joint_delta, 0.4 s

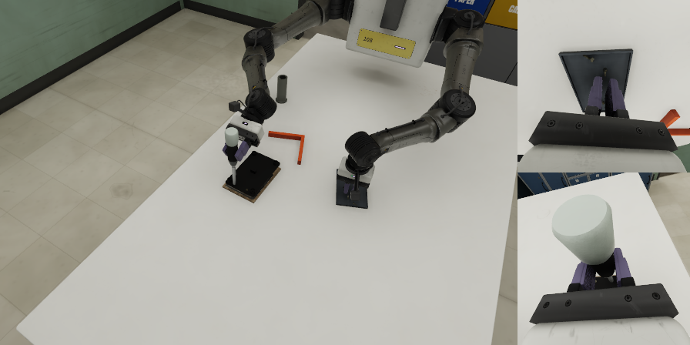R joints 78 27 -80 64 25 -42 62, 822 -215 157, 92 -1 -40, -1 -100 0, 31. L joints 75 13 -75 52 73 -92 -135, 671 109 33, -4 -1 -100, 12 -99 0, 10. Torso joints 201. Base. Camera 1404 203 865, -58 -33 -74, -50 87 0

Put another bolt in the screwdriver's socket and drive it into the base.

R497500499499500499500469 L500502500503500499501501 B500500500
